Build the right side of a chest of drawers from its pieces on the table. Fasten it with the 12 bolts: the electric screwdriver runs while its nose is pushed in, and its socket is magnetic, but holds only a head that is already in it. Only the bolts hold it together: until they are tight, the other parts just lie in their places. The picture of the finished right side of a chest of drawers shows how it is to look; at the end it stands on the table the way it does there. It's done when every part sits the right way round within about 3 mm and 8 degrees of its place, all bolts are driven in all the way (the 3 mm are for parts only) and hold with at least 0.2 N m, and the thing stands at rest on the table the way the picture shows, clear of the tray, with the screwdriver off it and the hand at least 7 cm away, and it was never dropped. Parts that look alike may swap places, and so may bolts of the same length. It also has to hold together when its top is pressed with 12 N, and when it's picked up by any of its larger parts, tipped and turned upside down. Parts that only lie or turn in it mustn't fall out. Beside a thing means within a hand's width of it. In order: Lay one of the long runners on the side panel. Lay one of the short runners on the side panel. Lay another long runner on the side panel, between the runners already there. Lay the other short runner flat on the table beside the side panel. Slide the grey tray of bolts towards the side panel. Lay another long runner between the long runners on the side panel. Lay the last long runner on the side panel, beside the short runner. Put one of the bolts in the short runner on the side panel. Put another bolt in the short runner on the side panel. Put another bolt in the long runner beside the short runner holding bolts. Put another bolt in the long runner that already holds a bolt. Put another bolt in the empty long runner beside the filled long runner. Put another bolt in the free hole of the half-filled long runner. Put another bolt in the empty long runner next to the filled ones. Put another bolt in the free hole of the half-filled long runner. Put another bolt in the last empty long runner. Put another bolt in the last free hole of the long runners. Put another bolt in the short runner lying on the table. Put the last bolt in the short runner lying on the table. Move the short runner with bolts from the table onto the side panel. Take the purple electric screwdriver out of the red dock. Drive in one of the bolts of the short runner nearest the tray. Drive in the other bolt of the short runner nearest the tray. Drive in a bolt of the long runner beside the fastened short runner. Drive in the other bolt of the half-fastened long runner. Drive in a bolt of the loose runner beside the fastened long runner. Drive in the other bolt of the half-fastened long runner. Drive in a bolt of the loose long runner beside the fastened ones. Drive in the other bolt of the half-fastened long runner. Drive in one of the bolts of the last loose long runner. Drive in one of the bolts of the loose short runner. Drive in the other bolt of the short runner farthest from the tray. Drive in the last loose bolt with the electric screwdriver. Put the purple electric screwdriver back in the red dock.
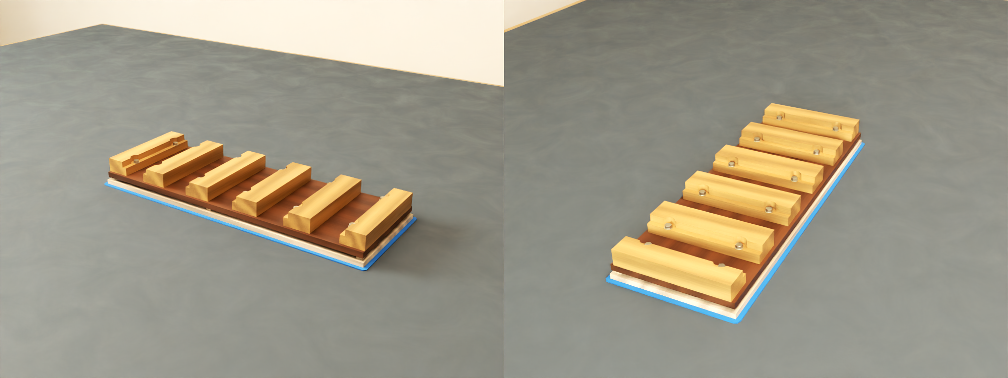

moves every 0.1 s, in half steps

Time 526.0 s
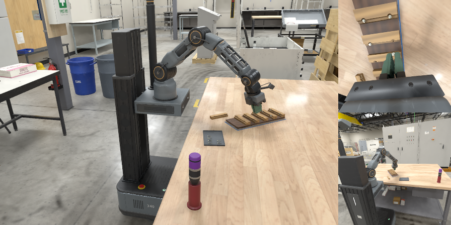C522 R615635577530595512541499409006e542542610

R531532514
R520522508500502500500
R510512503
hold
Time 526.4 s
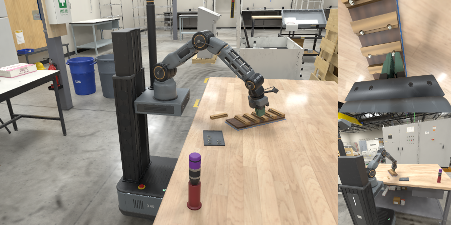C522 R620640579530595512538500408006e546546610

R500502500
hold
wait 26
R500504500
R499508502
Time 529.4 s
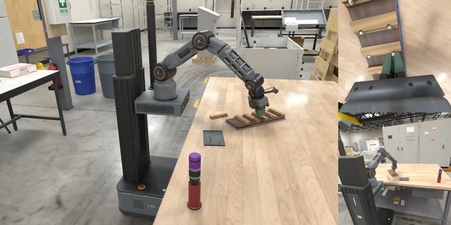C522 R620641579530594512538500408006e546546610

R499512502
R499514502
R500512500
R500508500
